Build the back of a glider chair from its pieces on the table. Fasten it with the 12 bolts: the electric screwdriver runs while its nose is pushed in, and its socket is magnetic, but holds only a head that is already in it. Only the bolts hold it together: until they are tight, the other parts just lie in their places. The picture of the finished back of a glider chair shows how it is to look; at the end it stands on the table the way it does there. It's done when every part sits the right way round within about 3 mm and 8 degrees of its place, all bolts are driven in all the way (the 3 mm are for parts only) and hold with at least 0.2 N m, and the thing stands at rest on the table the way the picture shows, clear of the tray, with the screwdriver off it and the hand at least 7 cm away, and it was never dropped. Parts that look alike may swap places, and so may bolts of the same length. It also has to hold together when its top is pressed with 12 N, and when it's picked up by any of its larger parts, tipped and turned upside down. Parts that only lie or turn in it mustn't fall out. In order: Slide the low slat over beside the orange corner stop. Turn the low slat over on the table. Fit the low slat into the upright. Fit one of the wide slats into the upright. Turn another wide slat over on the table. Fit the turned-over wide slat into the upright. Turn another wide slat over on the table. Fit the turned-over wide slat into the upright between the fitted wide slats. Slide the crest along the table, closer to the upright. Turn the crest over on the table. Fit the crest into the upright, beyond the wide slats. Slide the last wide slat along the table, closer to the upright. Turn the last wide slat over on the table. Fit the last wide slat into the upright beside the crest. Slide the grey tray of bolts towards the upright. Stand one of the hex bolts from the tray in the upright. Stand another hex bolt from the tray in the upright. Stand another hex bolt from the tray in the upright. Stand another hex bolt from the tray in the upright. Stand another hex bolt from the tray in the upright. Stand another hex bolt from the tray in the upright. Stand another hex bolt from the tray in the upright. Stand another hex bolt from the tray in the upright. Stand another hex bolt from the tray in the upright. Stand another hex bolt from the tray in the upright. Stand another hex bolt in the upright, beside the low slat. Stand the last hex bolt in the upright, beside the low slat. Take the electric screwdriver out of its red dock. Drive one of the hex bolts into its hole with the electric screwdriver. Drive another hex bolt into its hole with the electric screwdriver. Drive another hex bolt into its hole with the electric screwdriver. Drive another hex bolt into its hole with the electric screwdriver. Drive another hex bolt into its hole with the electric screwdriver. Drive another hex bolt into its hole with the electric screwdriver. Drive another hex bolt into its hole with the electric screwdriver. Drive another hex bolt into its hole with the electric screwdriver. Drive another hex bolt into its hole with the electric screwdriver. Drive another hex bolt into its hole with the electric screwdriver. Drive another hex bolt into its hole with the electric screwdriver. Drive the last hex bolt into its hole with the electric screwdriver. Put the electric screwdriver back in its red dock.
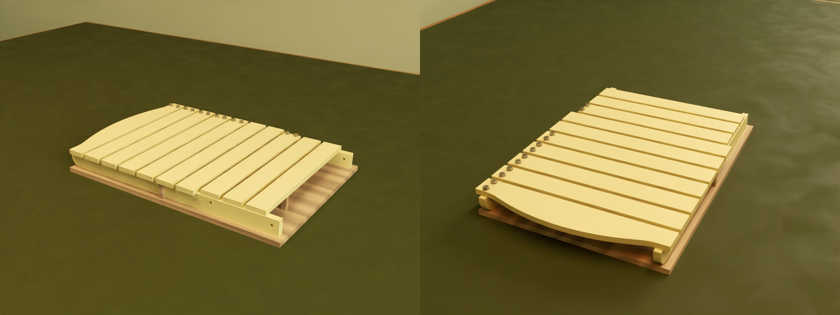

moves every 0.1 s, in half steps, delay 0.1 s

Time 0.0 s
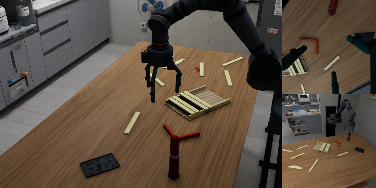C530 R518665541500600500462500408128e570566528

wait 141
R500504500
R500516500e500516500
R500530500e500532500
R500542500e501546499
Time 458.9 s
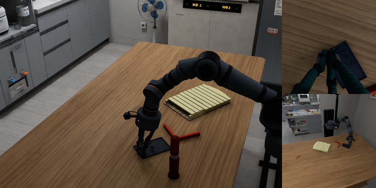C530 R498731533479598498441489580014e560626521

R500490500
R500488500
R499488501
R497490500
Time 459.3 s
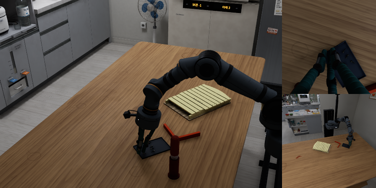C530 R498729532479598498441489580014e561625521

hold
R500498500
hold
hold
hold
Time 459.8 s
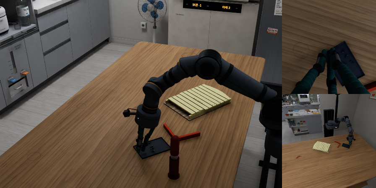C530 R498728532479598498441489580014e561624521

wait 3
R500494500
R500478500
R500466500
R501464501
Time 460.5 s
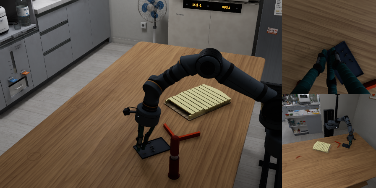C530 R498725532479598498441489580014e562623521

R503472500
R500486500
hold
hold
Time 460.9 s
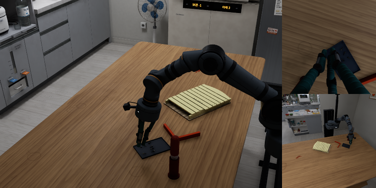C530 R498720532479598498441489580014e563619520

R500500500
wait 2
R500494500
R500484500
R500480500e500480500
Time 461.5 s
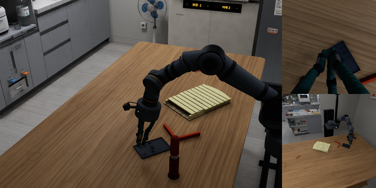C530 R498720532479598498441489580014e563619520

R500488500
hold
hold
hold
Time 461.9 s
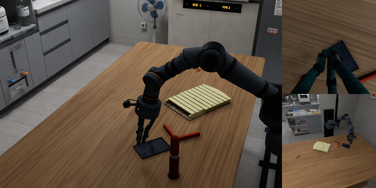C530 R498717533479598498441489580014e563617520

R500498500
hold
hold
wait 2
R500502500500500497500
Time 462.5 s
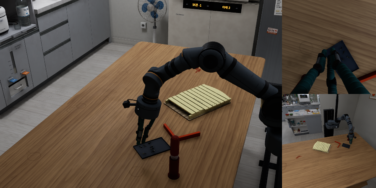C530 R498717532479598498441489580014e563617520

R504506502502500493500
R510510502502500484500
R516512502502500476500
R521514505504500469500
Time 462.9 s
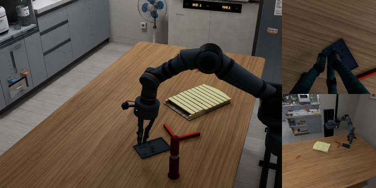C530 R499718533487599499440493580014e561618521

R524516505504500466500
R524520502502500465500
R524526502504500466500
R520526503504500472500
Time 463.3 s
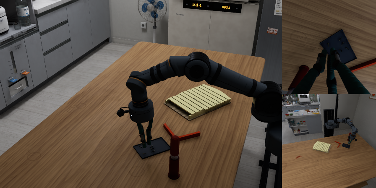C530 R504722533512599502440506580014e551628524

R514522500502500479500
R510514499500500489500
R504508499
R501502499499500499500
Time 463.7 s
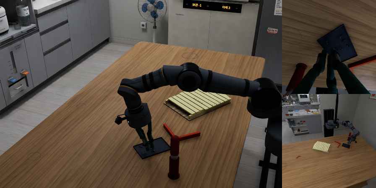C530 R507726534525597503441513580014e545639526

hold
hold
hold
hold
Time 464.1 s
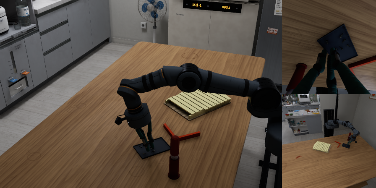C530 R507726534526597503441513580014e545640527

hold
hold
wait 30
R496502498
R492506500500502500500
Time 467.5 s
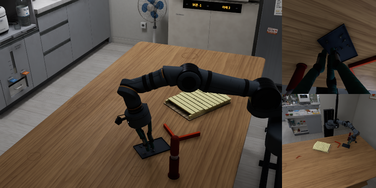C530 R507726534526597503441513580014e545640527

R487512498500504500500
R482516498500506500500
R482518498500506500500
R486518500500506500500
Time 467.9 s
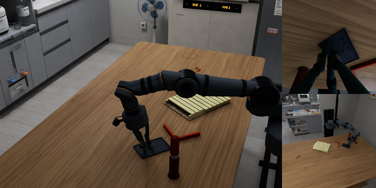C530 R504729533526597502444513582014e543647528

R493516498e497546506
R499514499
R500510500500500500500
R499506501
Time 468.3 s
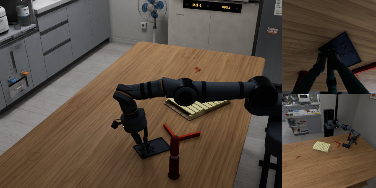C530 R503732533526597502446513583014e542657530

R500504500
hold
hold
R500500500500500500495
hold
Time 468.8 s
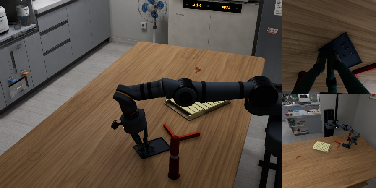C530 R503733533526597502446513583014e542657530

hold
hold
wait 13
R500498500
R500494500
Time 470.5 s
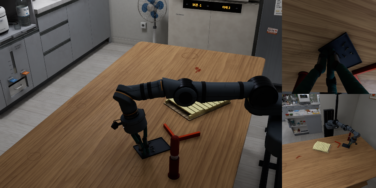C530 R503733533526597502446513583009e542657529

R500484503e500478503
R504470507500502500500
R515456519500506503500e513414499
R527452529500512503500
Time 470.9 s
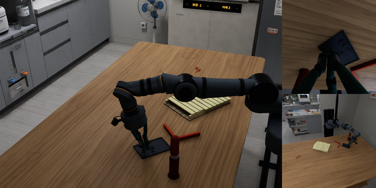C530 R503728534526597501447513583009e542652530

R545452545501516504500
R555464564500520506500
R564482574500524506500
R566494575501526504500
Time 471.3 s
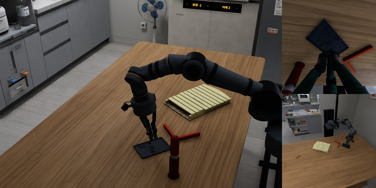C530 R513720546521598498458511590009e550631532

R569500575503526506500
R570498577503526506500
R569498575503526506500
R564498577501524504500
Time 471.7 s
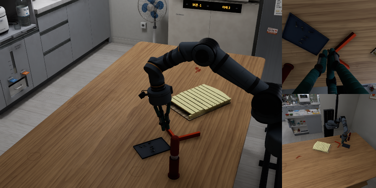C530 R528719562515599495476508597009e561620540

R566500575503524503500
R569502578504526504500
R569504575504526504500
R567502577504526504500
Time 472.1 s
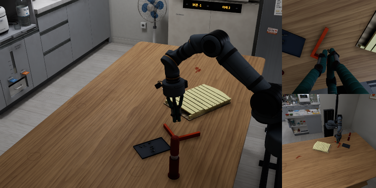C530 R542719579510599495494506600009e572615549

R567500577504526504500
R570498577504526504500
R570498577505526506500
R567500580505526506500
